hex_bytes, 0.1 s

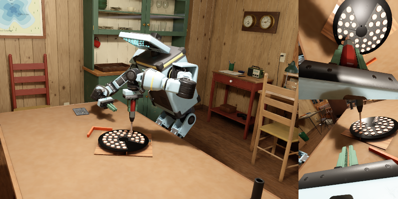R -202 612 1748, 71 29 -64, -67 0 -74, 7. L -69 520 1508, 0 100 0, -89 0 -46, 32. Base. Camera 719, 2 29 96, 100 -6 0

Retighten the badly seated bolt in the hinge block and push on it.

800800800800800800EC7800800800802800A2FFFF800800800
